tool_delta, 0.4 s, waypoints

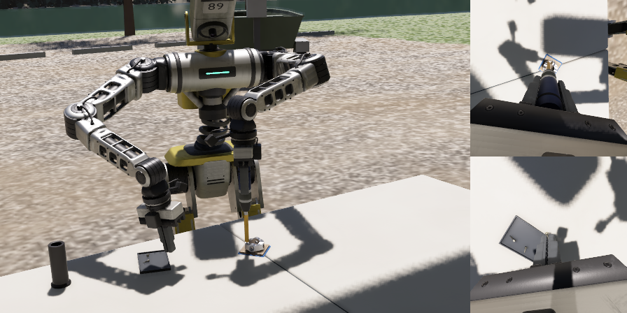R -187 625 1367, 16 99 7, 88 -10 -47, 2. L 11 491 1430, 1 100 0, 5 0 100, 33. Base. Camera 1435, -1 27 96, 100 3 0

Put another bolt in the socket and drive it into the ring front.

R555541492472544541498 L500500504500500500467 B500500500
